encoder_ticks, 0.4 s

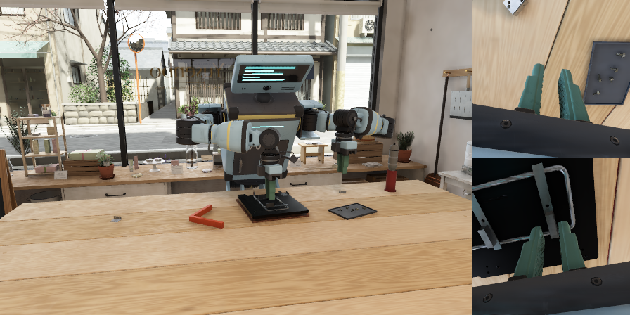R joints 123 22 -93 92 -89 86 154, 532 -67 832, 0 1 -100, 99 10 0, 19. L joints 113 59 -71 125 92 -102 -19, 427 260 884, 1 0 -100, 99 10 1, 19. Torso joints 321. Base. Camera 1575 -345 1201, -97 14 -21, 15 99 -1
3451,2297,988,3092,1031,3029,3800,19,3332,2714,1239,3467,3092,892,1836,19,321,0,0,2048

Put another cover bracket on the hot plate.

3457,2297,993,3093,1038,3037,3800,19,3332,2715,1239,3467,3093,893,1835,19,321,0,0,2048
